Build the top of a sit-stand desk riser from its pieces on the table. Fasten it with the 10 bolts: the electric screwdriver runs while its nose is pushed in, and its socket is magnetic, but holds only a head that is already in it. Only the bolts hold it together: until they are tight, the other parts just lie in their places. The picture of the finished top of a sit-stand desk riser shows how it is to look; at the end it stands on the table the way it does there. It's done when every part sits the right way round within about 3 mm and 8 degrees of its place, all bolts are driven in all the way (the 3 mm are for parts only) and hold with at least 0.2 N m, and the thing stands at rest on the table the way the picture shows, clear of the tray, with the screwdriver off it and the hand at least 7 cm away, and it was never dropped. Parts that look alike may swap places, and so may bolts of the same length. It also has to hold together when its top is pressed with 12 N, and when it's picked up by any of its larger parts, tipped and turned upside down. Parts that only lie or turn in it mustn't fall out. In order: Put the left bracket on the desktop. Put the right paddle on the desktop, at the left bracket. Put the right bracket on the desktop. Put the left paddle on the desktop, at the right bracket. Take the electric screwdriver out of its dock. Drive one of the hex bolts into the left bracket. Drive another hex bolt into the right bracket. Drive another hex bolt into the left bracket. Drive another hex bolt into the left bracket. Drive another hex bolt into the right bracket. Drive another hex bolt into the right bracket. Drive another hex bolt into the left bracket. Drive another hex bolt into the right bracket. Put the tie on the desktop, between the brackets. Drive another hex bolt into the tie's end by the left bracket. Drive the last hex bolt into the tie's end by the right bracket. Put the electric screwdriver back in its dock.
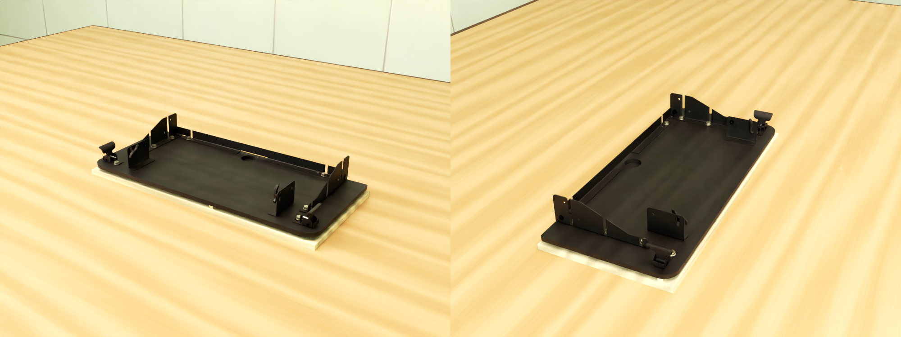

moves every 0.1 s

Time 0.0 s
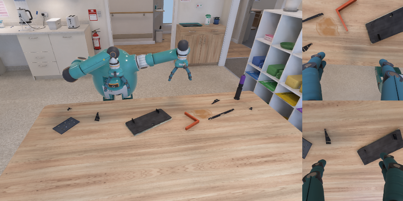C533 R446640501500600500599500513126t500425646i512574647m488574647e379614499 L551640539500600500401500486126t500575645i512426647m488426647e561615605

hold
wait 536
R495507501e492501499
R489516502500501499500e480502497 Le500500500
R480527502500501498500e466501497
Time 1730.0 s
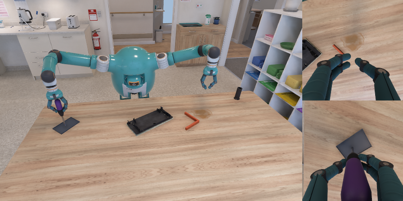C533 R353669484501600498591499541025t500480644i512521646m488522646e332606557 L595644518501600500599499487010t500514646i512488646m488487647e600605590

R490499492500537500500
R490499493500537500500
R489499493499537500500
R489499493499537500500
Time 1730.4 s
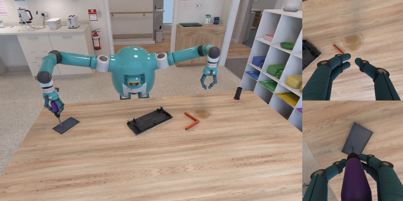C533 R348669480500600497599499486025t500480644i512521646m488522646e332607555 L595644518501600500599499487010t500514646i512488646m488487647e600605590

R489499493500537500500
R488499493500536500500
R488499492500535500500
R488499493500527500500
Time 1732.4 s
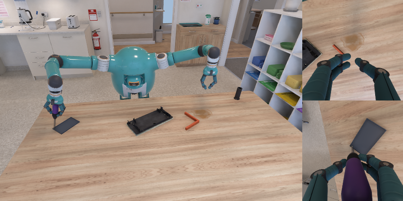C533 R352667473466594506593533514025t500480644i512521646m488522646e339609538 L595644518501600500599499487010t500514646i512488646m488487647e600606590

R520506496516469511500
R519507496518470510500
R519508496519471510500
R519509496520472509500
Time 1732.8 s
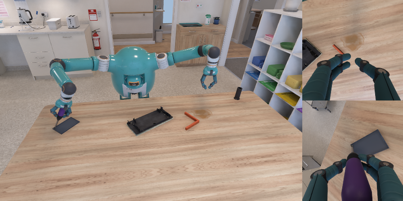C533 R360670471448585511571536561025t500480644i512521646m488522646e347612527 L595644518501600500599499487010t500514646i512488646m488487647e600606590

R518510497522472509500e523503476
R517511497524473509500e527497476 Le500499500
R517511497525474508500e530493476
R517512497526475507500e534490477 Le500497501
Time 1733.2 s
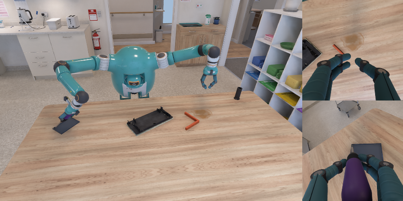C533 R367674470432572515536514592025t500480644i512521646m488522646e358611517 L595644518501600500599499487010t500514646i512488646m488487647e600605591

R515515497527477507500e538492477
R514514498528478508500e540496478
R514511497529479507500
R513514498531481506500
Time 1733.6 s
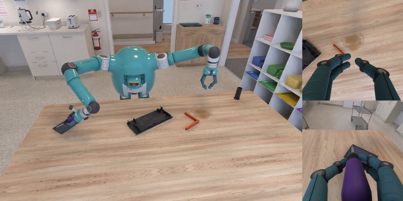C533 R372681469419556519505474597025t500480644i512521646m488522646e375610507 L596644518501600500599499487010t500514646i512488646m488487647e600606590

R513516498531483506500
R512515499529485506500e531517487
R509513500524488504500e530511490
R506510499517492503500 Le500499500
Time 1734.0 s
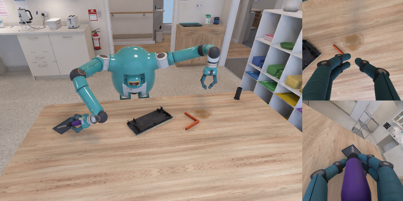C533 R376686468411541521490439579025t500480644i512521646m488521646e388618502 L596644518501600500599499487010t500514646i512488646m488487647e600605590

R504508499510496502500e515507496
R501508501506498501500
hold
hold
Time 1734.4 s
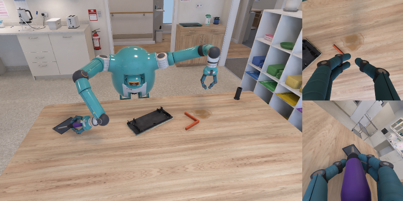C533 R377689468410538522489433573025t500479644i512521646m488521646e392620501 L596644518501600500599499487010t500514646i512488646m488487647e600605590

hold
hold
hold
R501499500
hold
hold
hold
hold
hold
hold
hold
hold
hold
hold
hold
hold
hold
hold
hold
hold
hold
hold
hold
hold
hold
hold
hold
hold
hold
hold
hold
hold
hold
hold
hold
hold
hold
hold
hold
hold
hold
hold
hold
hold
hold
hold
hold
hold
Ri500477491
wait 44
R499499500
R496500500
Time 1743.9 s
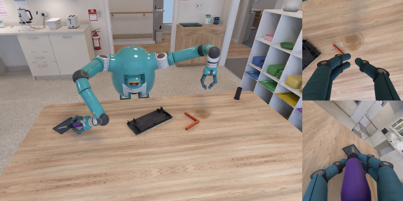C533 R377689468410539522489433574025t500479644i512521646m488521646e392620501 L595644518501600500599499487010t500514646i512488646m488487647e600605590

R492501501
R488501501501501500500
R485501501
R488501501
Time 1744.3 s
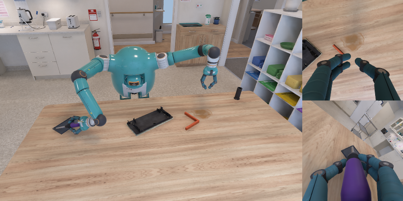C533 R372689469410538523490433573025t500479644i512521646m488521646e389620501 L595644518501600500599499487010t500514646i512488646m488487647e600605590

R494501501
R497501501
hold
hold
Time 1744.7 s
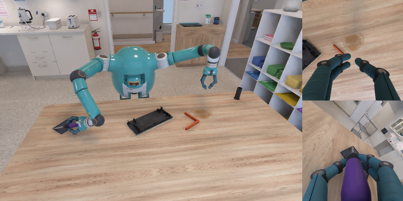C533 R370690469410538523490433573025t500479644i512521646m488521646e387620502 L596644518501600500599499487010t500514646i512488646m488487647e600605590

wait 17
Rt500528486m500478492
hold
hold
hold
hold
hold
hold
hold
R499500500
hold
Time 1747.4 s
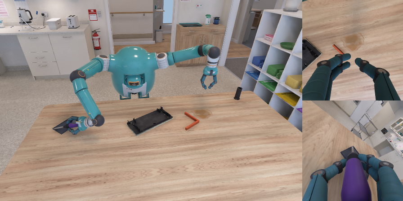C533 R370690469410538523490433573024t500480644i512521646m488521646e387620502 L595644518501600500599499487010t500514646i512488646m488487647e600605590

R498500500
R498500501
R498501501
R499500501
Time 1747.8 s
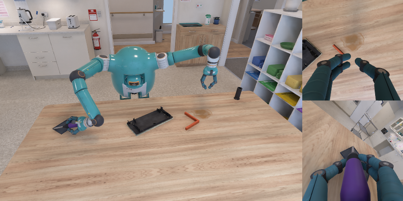C533 R369690469410538523490433573025t500479644i512521646m488521646e387620502 L595644518501600500599499487010t500514646i512488646m488487647e600605590

R499500501
R498499501
hold
R499499501
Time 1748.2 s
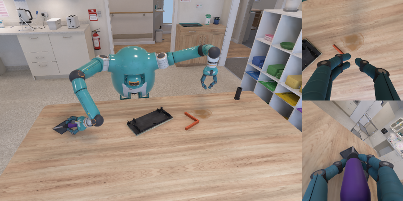C533 R369690470410538523490433573024t500479644i512521646m488521646e386620502 L596644518501600500599499487010t500514646i512488646m488487647e600605590

R499500501
hold
hold
hold
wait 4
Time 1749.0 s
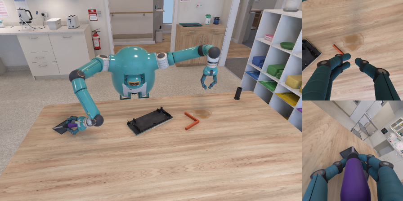C533 R368690470410538523490433573024t500480644i512521646m488521646e386620502 L596644518501600500599499487010t500514646i512488646m488487647e600605590

hold
hold
hold
hold
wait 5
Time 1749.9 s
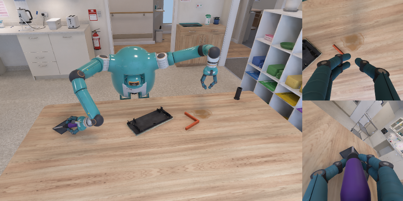C533 R368690470410538523490433573024t500480644i512521646m488521646e386620502 L596644518501600500599499487010t500514646i512488646m488487647e600605590

hold
hold
hold
hold
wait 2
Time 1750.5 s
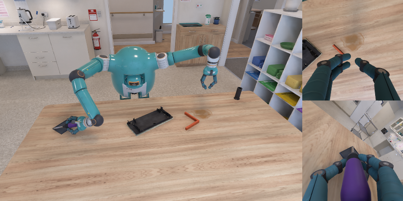C533 R368690470410538523490433573024t500480644i512521646m488521646e386620502 L596644518501600500599499487010t500514646i512488646m488487647e600605590

hold
hold
hold
hold
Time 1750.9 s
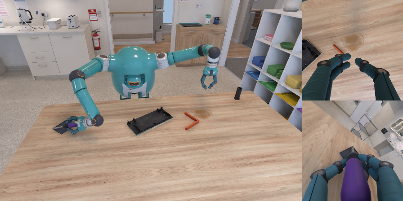C533 R368690470410538523490433573024t500480644i512521646m488521646e386620502 L596644518501600500599499487010t500514646i512488646m488487647e600605590

hold
Ri500478491
hold
hold
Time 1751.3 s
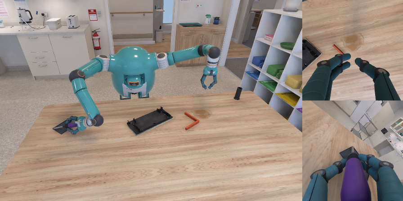C533 R368690470410538523490433573024t500480644i512521646m488521646e386620502 L596644518501600500599499487010t500514646i512488646m488487647e600605590

hold
hold
hold
hold
hold
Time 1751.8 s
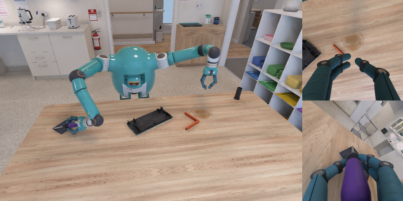C533 R368690470410538523490433573024t500480644i512521646m488521646e386620502 L596644518501600500599499487010t500514646i512488646m488487647e600605590

hold
hold
R499499500496502500500
R499498500491504501500
R499498500486505502500
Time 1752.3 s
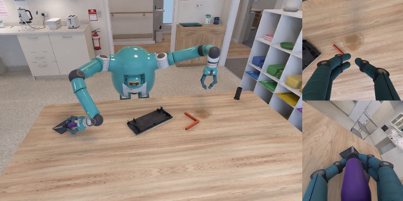C533 R368690470411539523493439579024t500480644i512521646m488521646e385620502 L596644518501600500599499487010t500514646i512488646m488487647e600605590

R499499500481507503500e499496501
R499499500479509504500 Le500501500
R499500501478509505500e499498500
R499501502478509505500
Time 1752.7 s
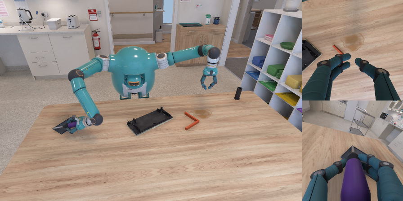C533 R368690470411540521507467594025t500480644i512521646m488521646e384619502 L596645518501600500599499487010t500514646i512488646m488487647e600605590

R500496500478509505500
R500499501478509505500m500478491
R501499501478509505500
R500499501478509504500
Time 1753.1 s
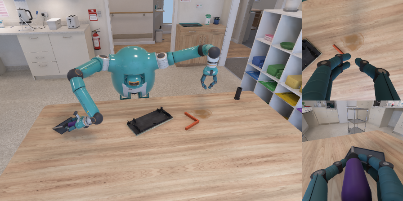C533 R368690470411541520522500598025t500480644i512521646m488521646e383618503 L595644518501600500599499487010t500514646i512488646m488487647e600605591

R500500501479509504500
R500500500478509505500e501498500
R501500501478509505500
R501500501480508505500
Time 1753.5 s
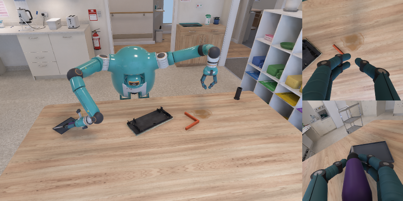C533 R368690471411542518533532589024t500480644i512521646m488522646e383618503 L596644518501600500599499487010t500514646i512488646m488487647e600605591

R500500501482508504500
R500500501488505502500i500477491
R500499501495502501500
R500499501
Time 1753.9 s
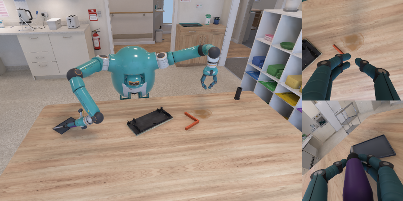C533 R368690471411541518537546581024t500480644i512521646m488522646e382618503 L595644518501600500599499487010t500514646i512488646m488487647e600605591

hold
Rm500477491
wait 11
R502499500
R505497500
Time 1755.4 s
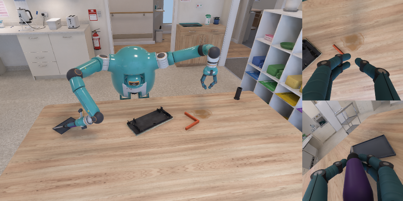C533 R368690471411541518537546581024t500480644i512521646m488522646e382618503 L595644518501600500599499487010t500514646i512488646m488487647e600605591

R510496498
R514495497
R515495496
R514496496
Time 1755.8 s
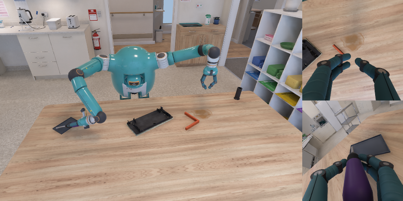C533 R373689470411541518537546581024t500480644i512521646m488522646e386618502 L596644518501600500599499487010t500514646i512488646m488487647e600605591

R510497497
R507498498
R504498498
hold
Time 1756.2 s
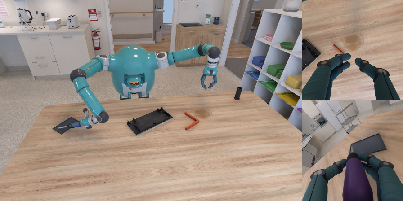C533 R377688469411541518537546581024t500480644i512521646m488522646e388619502 L595644518501600500599499487010t500514646i512488646m488487647e600605591

hold
hold
hold
hold
hold
hold
hold
hold
hold
hold
hold
hold
Rt500527487
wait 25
Rm500477490
hold
hold
hold
hold
hold
hold
hold
hold
hold
hold
hold
hold
hold
